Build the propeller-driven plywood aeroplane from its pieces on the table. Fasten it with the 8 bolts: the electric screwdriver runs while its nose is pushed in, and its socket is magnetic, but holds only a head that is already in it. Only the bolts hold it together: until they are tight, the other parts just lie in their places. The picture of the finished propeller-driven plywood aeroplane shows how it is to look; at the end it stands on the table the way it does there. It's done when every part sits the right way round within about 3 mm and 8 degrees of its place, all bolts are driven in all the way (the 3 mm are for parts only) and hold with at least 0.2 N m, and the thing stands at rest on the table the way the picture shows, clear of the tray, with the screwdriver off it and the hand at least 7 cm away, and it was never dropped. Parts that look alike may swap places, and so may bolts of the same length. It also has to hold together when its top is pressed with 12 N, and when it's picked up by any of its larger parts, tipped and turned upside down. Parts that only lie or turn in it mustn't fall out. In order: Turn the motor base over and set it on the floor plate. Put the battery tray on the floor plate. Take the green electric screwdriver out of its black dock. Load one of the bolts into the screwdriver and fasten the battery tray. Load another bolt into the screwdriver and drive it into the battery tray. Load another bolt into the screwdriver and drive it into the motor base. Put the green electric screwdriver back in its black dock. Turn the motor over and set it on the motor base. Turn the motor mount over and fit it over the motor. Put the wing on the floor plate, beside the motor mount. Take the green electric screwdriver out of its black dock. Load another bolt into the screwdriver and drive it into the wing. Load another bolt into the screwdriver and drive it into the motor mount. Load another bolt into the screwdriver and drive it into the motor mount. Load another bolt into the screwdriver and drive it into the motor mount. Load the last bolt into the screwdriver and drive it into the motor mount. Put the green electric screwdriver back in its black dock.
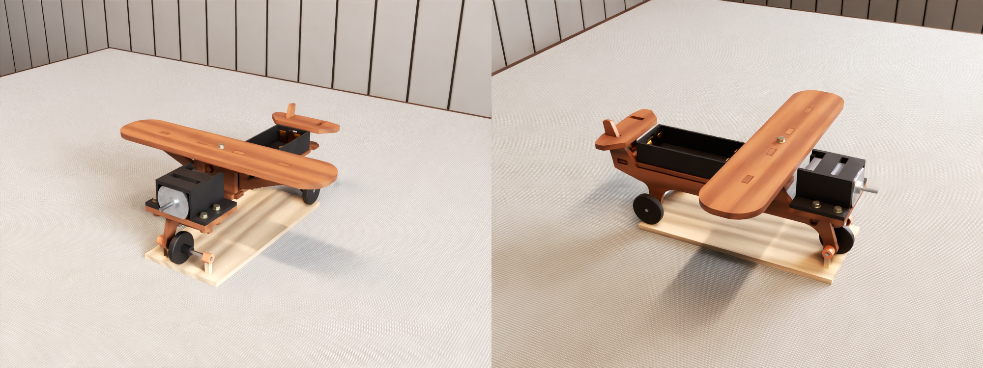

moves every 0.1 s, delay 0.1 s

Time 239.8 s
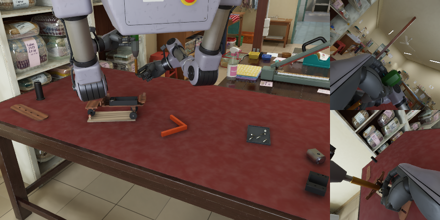C525 R467606564427538444450526583000t515540608i521551610m505544568r488541560l473539554e534578492 L466558557600504493492521403027t515475624i522433625m505433625r487433621l469439609e441578461

Li499520493r498503499
Li499520493r498503500
Li499520493r498502500
Rt501502499 Li499520493r498503499
Li499520493r498504499
Li499520493r498503499
Rt501503499 Li499520493r498503499
Li499520493r498503499
Li499520493r498503500
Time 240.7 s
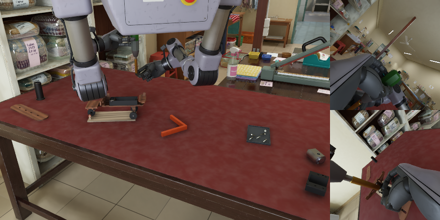C525 R467606564427538444450526583000t515539608i521551610m505544568r488541560l473539554e534578492 L466558557600504493492521403027t515475624i522433625m505433625r487433621l469439609e441578461

Li499520493r498503500
Li499520493r498503499
Li499520493r498504499
Li499520493r498504499
Li499520493r498503499
